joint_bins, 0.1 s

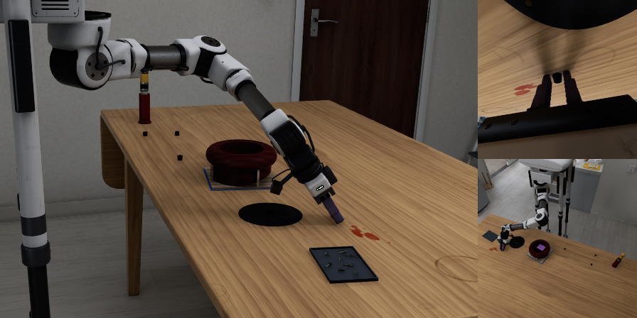R joints -31 90 113 108 134 60 96, 787 -187 776, 55 -10 -83, 19 98 0, 22. Torso joints 634. Base. Camera 84 -1475 1347, 32 90 -29, 94 -33 3

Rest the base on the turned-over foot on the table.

128 129 127 128 127 128 128 67 128 128 128 128
